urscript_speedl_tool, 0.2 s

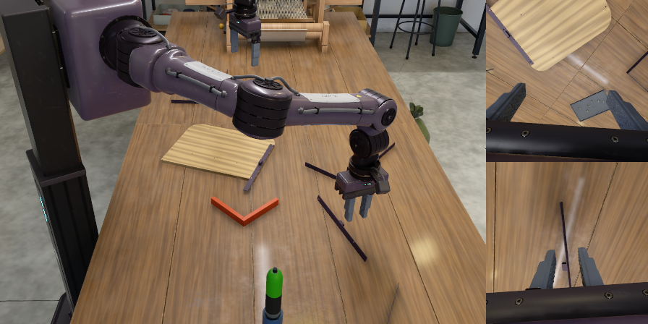R 272 793 931, 0 100 0, -94 0 -33, 30. L 5 612 1461, -1 100 0, -51 -1 86, 110. Base. Camera 1655, 0 57 82, 100 0 0

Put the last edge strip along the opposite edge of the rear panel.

speedl(in_tool([-0.020, -0.011, 0.143, -0.02, -0.01, -0.01]), a=5) # right
rq_move(200) # right
speedl(in_tool([0.000, 0.000, 0.000, 0.00, 0.00, 0.00]), a=5) # left
rq_move(0) # left
set_base([0.000, 0.000, 0.00])
